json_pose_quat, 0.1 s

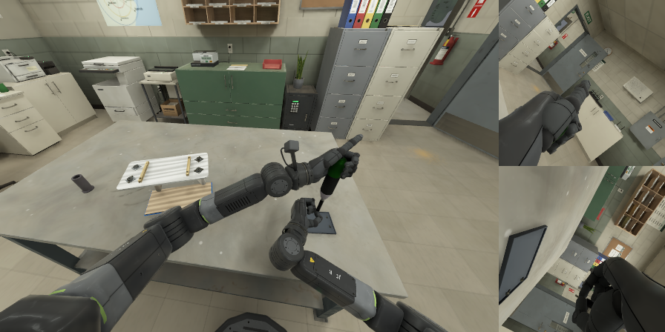R 464 -180 884, 42 -89 -21, 91 42 0, 0, tips 19 40 106, 19 53 107, 7 44 69, -10 41 61, -21 40 56. L 437 -232 1106, -35 -93 3, -93 35 -11, 0, tips 65 -95 80, 21 -39 73, 5 -38 75, -11 -35 74, -29 -44 76. Base. Head 7 38. Camera 105 10 1376, 75 10 -65, 13 -99 -1
{"right": {"position": [0.464, -0.180, 0.884], "rotation": [0.532, 0.416, 0.655, -0.338], "gripper": 0.000, "thumb": [0.019, 0.040, 0.106], "index": [0.019, 0.053, 0.107], "middle": [0.007, 0.044, 0.069], "ring": [-0.010, 0.041, 0.061], "little": [-0.021, 0.040, 0.056]}, "left": {"position": [0.437, -0.232, 1.106], "rotation": [0.568, 0.361, -0.593, 0.442], "gripper": 0.000, "thumb": [0.065, -0.095, 0.080], "index": [0.021, -0.039, 0.073], "middle": [0.005, -0.038, 0.075], "ring": [-0.011, -0.035, 0.074], "little": [-0.029, -0.044, 0.076]}, "base": [0.000, 0.000, 0.000], "head": [0.129, 0.659]}

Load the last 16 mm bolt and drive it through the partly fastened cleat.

{"right": {"position": [0.463, -0.180, 0.884], "gripper": 0.001, "thumb": [0.019, 0.041, 0.105], "index": [0.019, 0.052, 0.106], "little": [-0.022, 0.040, 0.055]}, "left": {"position": [0.436, -0.234, 1.107], "rotation": [0.556, 0.373, -0.591, 0.450], "gripper": 0.001, "thumb": [0.064, -0.096, 0.080], "index": [0.021, -0.039, 0.069], "middle": [0.005, -0.039, 0.070], "ring": [-0.012, -0.036, 0.069], "little": [-0.029, -0.043, 0.074]}}
